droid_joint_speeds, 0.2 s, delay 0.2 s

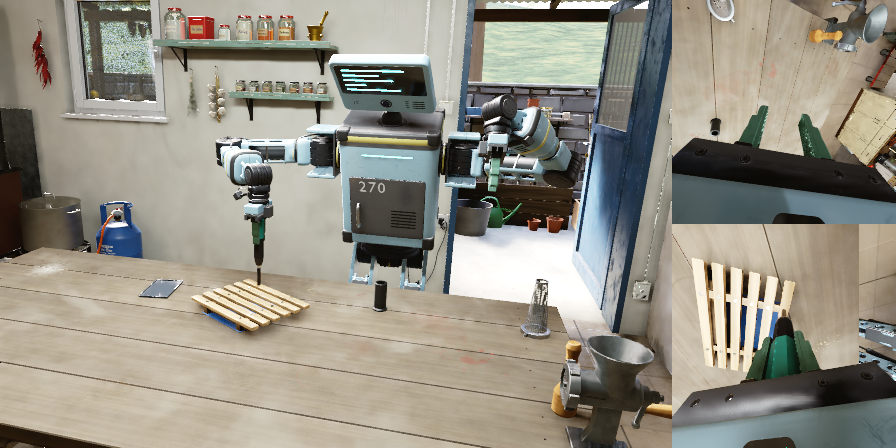R joints 104 79 -94 126 -95 84 141, 363 -370 196, 0 0 -100, -100 6 0, 29. L joints 108 63 -53 117 -94 107 140, 457 331 441, 42 0 -91, 91 0 42, 44. Torso joints 467. Base. Camera 1877 246 691, -94 -22 -26, -24 97 3

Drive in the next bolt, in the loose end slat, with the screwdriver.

[0.00, 0.00, 0.00, 0.00, 0.00, 0.00, 0.00, 1.00, 0.00, 0.00, 0.00, 0.00, 0.00, 0.00, 0.00, 0.60, 0.000, 0.000, 0.000, 0.00]
